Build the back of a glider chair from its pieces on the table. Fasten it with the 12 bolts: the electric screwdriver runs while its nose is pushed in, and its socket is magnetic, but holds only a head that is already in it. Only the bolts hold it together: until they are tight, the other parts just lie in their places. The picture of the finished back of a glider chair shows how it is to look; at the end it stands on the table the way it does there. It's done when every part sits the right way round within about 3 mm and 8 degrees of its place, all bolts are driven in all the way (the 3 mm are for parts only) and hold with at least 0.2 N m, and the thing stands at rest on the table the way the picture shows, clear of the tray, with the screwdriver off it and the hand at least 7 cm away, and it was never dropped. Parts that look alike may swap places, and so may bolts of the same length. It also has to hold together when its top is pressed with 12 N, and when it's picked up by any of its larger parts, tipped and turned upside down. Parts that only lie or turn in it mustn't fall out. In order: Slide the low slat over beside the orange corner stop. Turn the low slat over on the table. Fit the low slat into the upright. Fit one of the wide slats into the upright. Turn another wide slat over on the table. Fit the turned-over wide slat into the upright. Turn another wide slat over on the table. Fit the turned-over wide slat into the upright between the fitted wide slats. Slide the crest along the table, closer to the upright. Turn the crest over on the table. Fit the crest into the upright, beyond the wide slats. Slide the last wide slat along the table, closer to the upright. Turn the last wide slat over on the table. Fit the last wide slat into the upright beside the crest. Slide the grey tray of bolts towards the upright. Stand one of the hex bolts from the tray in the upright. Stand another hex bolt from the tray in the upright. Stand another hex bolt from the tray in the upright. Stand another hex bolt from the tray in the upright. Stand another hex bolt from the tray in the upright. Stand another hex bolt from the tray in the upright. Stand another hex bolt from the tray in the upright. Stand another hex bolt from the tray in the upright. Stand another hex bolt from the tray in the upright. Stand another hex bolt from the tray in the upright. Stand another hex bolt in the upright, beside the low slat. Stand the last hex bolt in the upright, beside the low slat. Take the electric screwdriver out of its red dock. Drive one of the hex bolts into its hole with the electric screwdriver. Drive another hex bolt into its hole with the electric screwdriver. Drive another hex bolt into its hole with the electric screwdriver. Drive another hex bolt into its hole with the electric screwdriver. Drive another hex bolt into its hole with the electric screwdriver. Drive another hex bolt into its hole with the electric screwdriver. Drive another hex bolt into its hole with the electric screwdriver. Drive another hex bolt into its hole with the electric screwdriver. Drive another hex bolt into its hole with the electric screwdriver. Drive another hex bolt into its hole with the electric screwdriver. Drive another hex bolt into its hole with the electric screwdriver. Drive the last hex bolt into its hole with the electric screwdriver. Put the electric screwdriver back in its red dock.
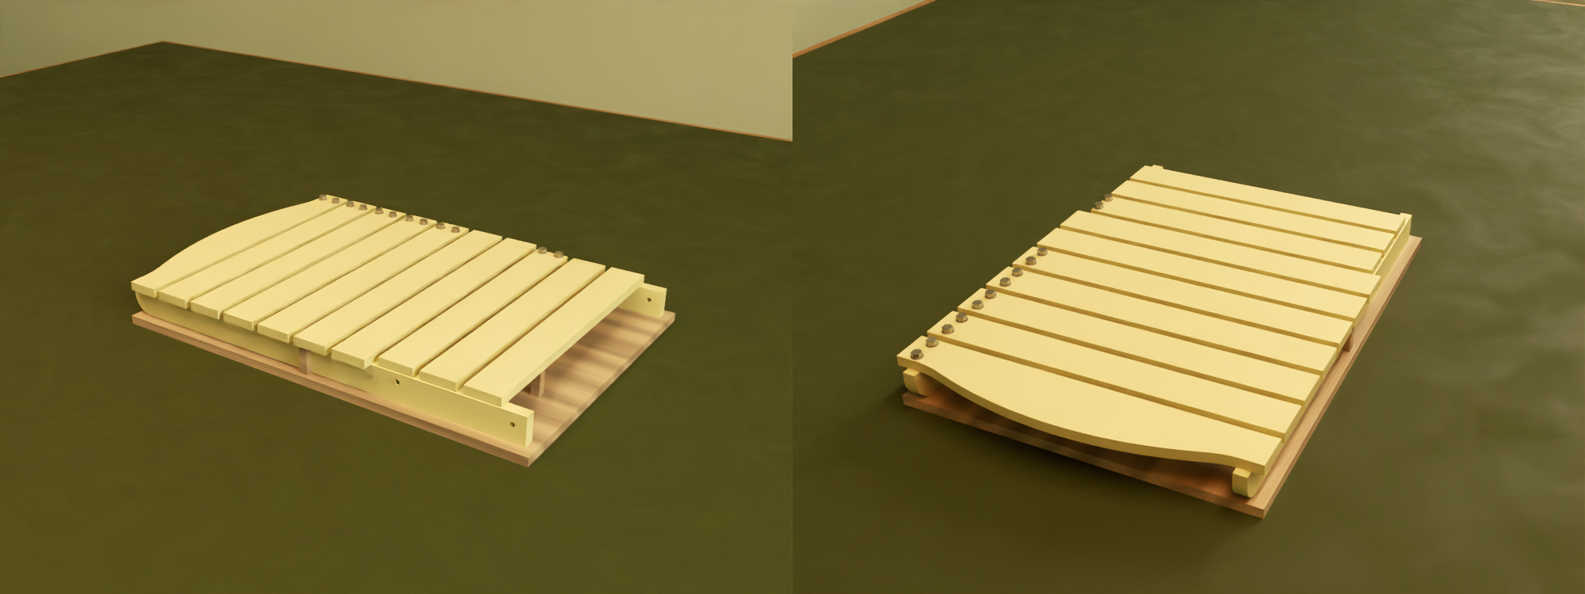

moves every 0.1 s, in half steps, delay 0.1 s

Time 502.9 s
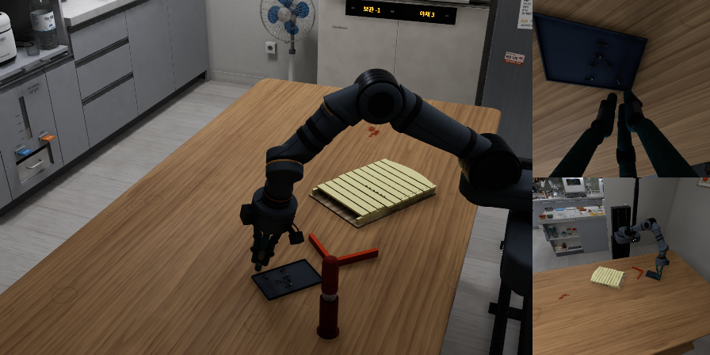C530 R495726548480597516484513402014e555617536

hold
hold
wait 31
R500502500500500500503
R503504497500500500503
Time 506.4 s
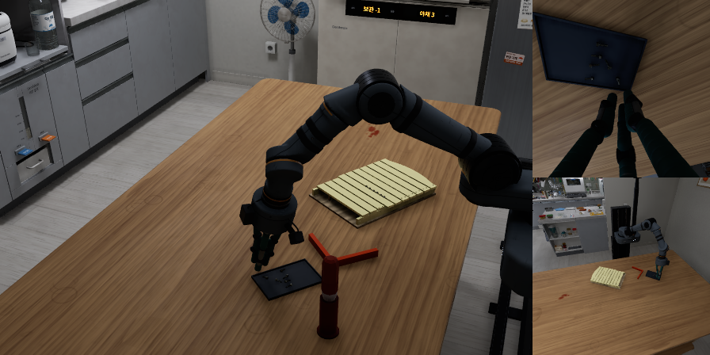C530 R494726547480597516484513402014e555618536

R504506496500500500496
R509510492
R512514489
R512518489
